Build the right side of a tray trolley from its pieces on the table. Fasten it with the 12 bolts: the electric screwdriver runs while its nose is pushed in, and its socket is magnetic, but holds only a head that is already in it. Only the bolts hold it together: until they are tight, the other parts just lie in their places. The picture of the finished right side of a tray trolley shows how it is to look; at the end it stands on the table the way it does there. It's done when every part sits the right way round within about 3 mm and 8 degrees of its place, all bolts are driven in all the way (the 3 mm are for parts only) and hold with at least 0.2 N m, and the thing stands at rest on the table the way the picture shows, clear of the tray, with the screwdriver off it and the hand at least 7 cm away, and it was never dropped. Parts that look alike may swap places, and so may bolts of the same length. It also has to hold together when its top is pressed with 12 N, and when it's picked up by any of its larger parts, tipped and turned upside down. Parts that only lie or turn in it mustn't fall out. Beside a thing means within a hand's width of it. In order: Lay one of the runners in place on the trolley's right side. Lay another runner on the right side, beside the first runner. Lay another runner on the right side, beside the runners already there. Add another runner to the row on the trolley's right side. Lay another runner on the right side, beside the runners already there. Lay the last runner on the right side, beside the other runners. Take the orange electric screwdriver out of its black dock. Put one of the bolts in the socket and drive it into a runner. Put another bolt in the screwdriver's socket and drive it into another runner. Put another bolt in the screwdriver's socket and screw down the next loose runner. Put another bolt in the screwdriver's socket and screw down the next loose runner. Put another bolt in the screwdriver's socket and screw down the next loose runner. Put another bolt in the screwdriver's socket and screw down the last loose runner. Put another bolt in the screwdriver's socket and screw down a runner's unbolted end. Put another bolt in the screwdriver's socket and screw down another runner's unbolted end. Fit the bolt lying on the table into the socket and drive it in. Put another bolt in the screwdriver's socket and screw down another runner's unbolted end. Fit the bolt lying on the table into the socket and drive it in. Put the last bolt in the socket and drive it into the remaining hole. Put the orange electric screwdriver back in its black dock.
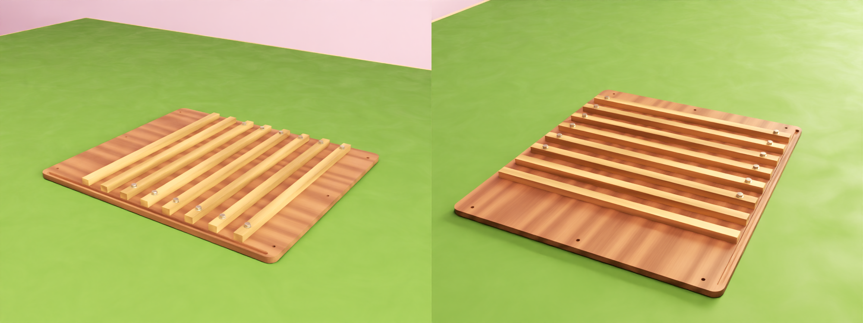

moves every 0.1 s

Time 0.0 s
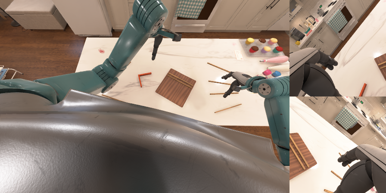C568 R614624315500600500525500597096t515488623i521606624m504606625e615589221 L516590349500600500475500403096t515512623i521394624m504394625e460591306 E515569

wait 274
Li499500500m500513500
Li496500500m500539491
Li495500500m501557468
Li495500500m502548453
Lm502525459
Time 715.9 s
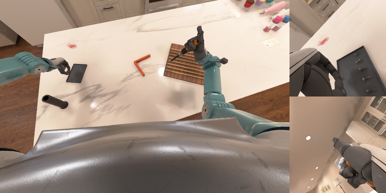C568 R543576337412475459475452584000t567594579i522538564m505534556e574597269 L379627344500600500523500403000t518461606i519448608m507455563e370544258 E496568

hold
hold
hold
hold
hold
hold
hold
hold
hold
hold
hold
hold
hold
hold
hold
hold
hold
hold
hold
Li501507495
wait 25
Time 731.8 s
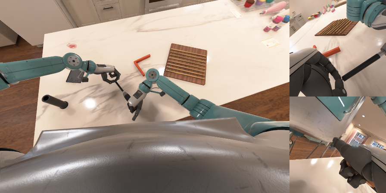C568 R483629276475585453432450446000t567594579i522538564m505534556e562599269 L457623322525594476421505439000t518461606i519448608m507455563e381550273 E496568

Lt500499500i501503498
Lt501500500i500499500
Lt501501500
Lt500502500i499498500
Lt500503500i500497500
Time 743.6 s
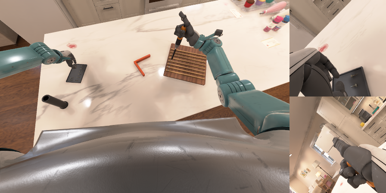C568 R533577361407486466467491594000t567594579i522538564m505534556e585583283 L387626355500600500532500405003t518466607i518440608m506456574e376545269 E496568

hold
hold
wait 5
R500500501
R499501503
R498502503
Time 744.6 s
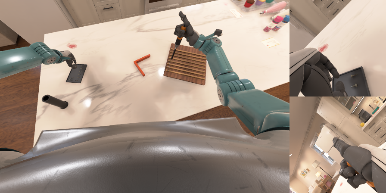C568 R533578362407486466467491594000t567594579i522538564m505534556e585583284 L387626355499600500532500405003t518466607i518440608m506456574e376545269 E496568

R498502503
hold
R499500501
R500501500
R500502500
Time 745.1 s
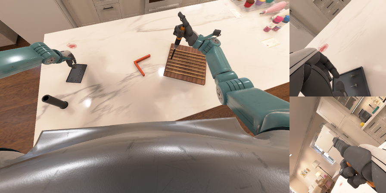C568 R533578363407486466467491594000t567594579i522538564m505534556e584582285 L387626355499600500532500405003t518466607i518440608m506456574e376545269 E496568

R500502500
R500502500
hold
R500501500
hold
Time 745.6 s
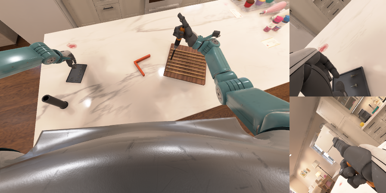C568 R533580363407486466467491594000t567594579i522538564m505534556e583582285 L387626355500600500532500405003t518466607i518440608m506456574e376545269 E496568

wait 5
R500500499
R500502499
R500503500
R500503500
R500502500
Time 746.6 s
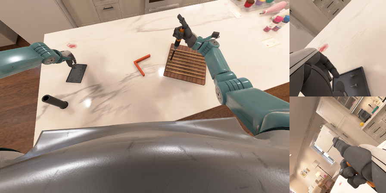C568 R533581362407486466467491594000t567594579i522538564m505534556e583583285 L387626355500600500532500405003t518466607i518440608m506456574e376545269 E496568

R500502500
R500503500
hold
R500504500 L500500500
R500504500
R500504500
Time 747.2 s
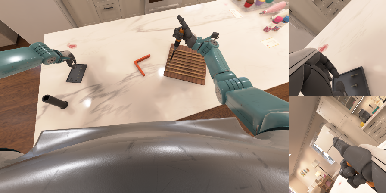C568 R533581363407487466467490594000t567594579i522538564m505534556e583582286 L387626355500600500532500405003t518466607i518440608m506456574e377545269 E496568

R500504500
R500504500
R500504500
R500504500
R500504500
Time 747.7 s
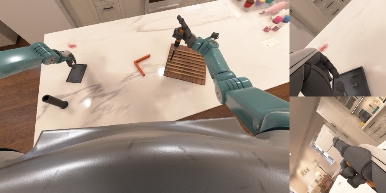C568 R533582363407487466467490594000t567594579i522538564m505534556e583582286 L387626355500600500532500405003t518466607i518440608m506456574e377545269 E496568

hold
R500504500
hold
R500504500
hold
